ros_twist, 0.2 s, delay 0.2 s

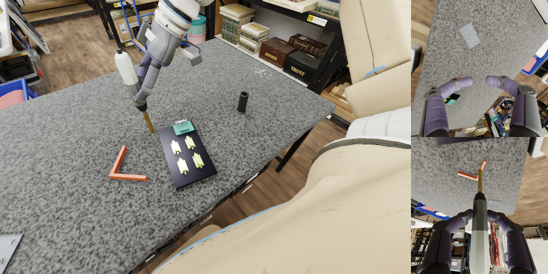R 421 -114 350, 20 57 -80, -93 37 2, 20, tips 0 -18 145, 0 19 146. L 387 369 434, 34 0 -94, 81 50 30, 20, tips 0 18 130, 0 -18 131. Base. Head -37 52. Camera 82 -44 589, 49 -37 -79, -60 -80 0

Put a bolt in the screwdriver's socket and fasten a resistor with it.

right_twist: {linear: {x: 0.000, y: -0.002, z: 0.000}, angular: {x: 0.00, y: 0.00, z: 0.00}}
right_gripper: {position: 0.005}
right_thumb: {thumb_x: 0.000, thumb_y: 0.000, thumb_z: 0.000}
right_index: {index_x: 0.000, index_y: 0.000, index_z: 0.000}
left_twist: {linear: {x: 0.000, y: -0.002, z: 0.001}, angular: {x: 0.00, y: 0.00, z: 0.00}}
left_gripper: {position: 0.020}
left_thumb: {thumb_x: 0.000, thumb_y: 0.000, thumb_z: 0.000}
left_index: {index_x: 0.000, index_y: 0.000, index_z: 0.000}
cmd_vel: {linear: {x: 0.000, y: 0.000}, angular: {z: 0.00}}
head: {pan: 0.00, tilt: 0.00}
